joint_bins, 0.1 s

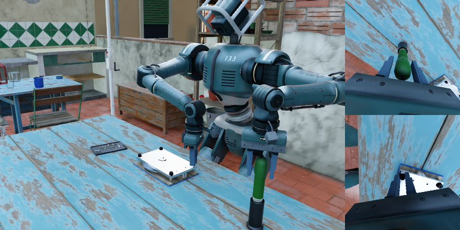R joints 84 -4 -106 89 -96 75 -25, 353 99 50, 0 0 -100, 87 50 0, 15. L joints 92 75 -92 94 -89 91 -131, 439 444 173, 0 0 -100, 50 -87 0, 47. Torso joints 359. Base. Camera 1112 856 567, -62 -72 -30, -76 65 1

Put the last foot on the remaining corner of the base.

128 128 128 127 128 128 128 22 127 128 128 128 128 127 128 110 128 128 128 128
